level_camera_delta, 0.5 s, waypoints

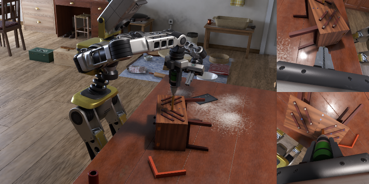R 184 585 1403, 0 100 0, 60 0 -80, 37. L 291 695 1663, -38 65 -66, -87 0 50, 2. Base. Camera 885, 1 41 91, 100 -2 0

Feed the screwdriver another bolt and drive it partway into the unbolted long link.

R500490501500495500463 L500500500500500500499 B499500500
